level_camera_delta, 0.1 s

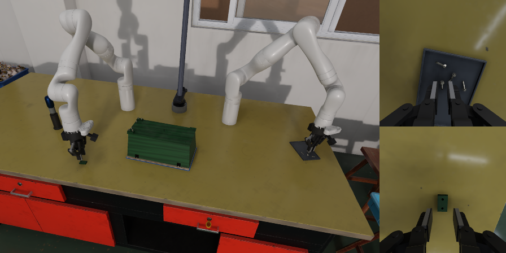R -466 746 811, 0 100 0, -4 0 -100, 30. L 671 762 935, 0 100 0, -94 0 -35, 13. Camera 809, 3 58 82, 100 -5 0

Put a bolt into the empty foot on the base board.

R500500500 L501506500500500499500
